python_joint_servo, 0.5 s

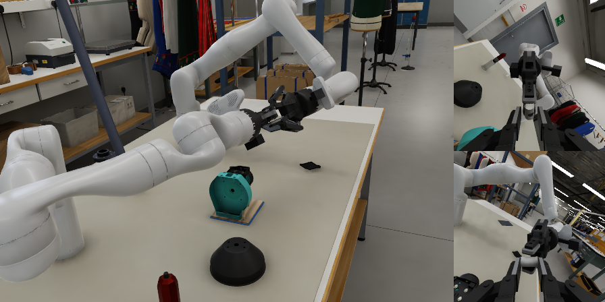R joints -42 87 -97 108 33 27 83, 496 -29 291, 3 98 -19, 87 7 49, 26. L joints -5 57 -15 80 -66 94 77, 503 20 285, -39 -92 -3, -49 18 85, 26. Camera 821 -890 605, -41 82 -39, 90 42 -6
right.servo_j([-0.727, 1.525, -1.694, 1.886, 0.583, 0.478, 1.448])
right.gripper.move(0.026)
left.servo_j([-0.096, 0.997, -0.260, 1.400, -1.144, 1.640, 1.341])
left.gripper.move(0.026)

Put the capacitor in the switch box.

right.servo_j([-0.749, 1.530, -1.707, 1.884, 0.575, 0.505, 1.454])
right.gripper.move(0.017)
left.servo_j([-0.118, 1.003, -0.254, 1.378, -1.128, 1.668, 1.331])
